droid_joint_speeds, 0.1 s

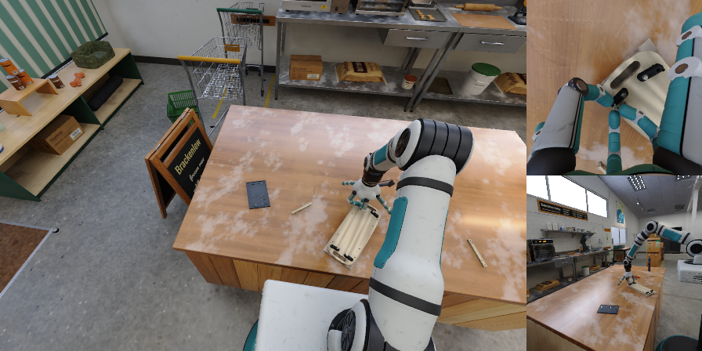R joints 13 56 90 -10 36 -146, 607 -147 29, -5 -9 -99, -78 63 -2, 15, tips 0 -16 132, 113 -37 129, 9 13 133, -9 13 132, -112 -37 129. Torso joints 720. Base. Camera 18 197 900, 61 9 -78, 15 -99 0

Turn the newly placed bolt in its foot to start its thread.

[0.00, 0.00, 0.00, 0.00, 0.00, 0.00, 0.92, 0.000, 0.019, -0.001, 0.000, 0.000, 0.000, -0.009, -0.019, 0.000, 0.009, -0.019, 0.000, 0.000, 0.000, 0.000, 0.000, 0.000, 0.000, 0.00]
